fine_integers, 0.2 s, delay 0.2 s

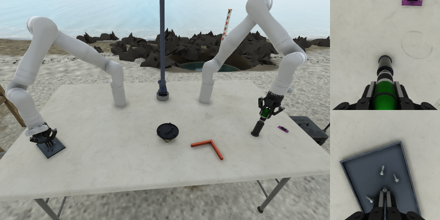R 441 -673 28, 0 0 -100, 48 -88 0, 2. L 441 549 169, 0 0 -100, 87 50 0, 30. Camera 1085 -98 741, -78 9 -62, 9 100 2
44105,-67296,2802,-30411,-7772,-53,202,44054,54931,16928,15667,27180,-21,3022

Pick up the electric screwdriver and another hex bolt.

44053,-67259,2642,-30383,-7751,-60,0,44077,54873,24132,15740,27177,-42,14
